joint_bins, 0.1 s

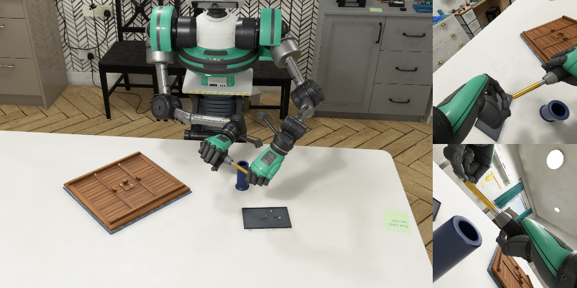R joints 35 -2 -62 85 -58 -93 66, 541 8 91, 53 -47 -71, 73 -16 66, 0, tips 37 65 102, 20 37 70, 6 35 70, -9 29 69, -21 28 68. L joints 60 28 -34 66 70 -82 -15, 606 167 108, -31 -16 -94, -77 62 14, 0, tips 18 -39 106, 19 -51 108, 7 -45 64, -10 -43 57, -22 -41 52. Torso joints 232. Base. Camera 1855 156 1027, -84 -7 -53, -9 100 0

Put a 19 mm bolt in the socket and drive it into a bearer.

128 128 128 128 128 128 128 0 128 128 128 128 128 128 128 128 128 128 128 128 128 128 128 128 128 128 128 128 128 128 0 128 128 128 128 128 128 128 128 128 128 128 128 128 128 128 128 128 128 128
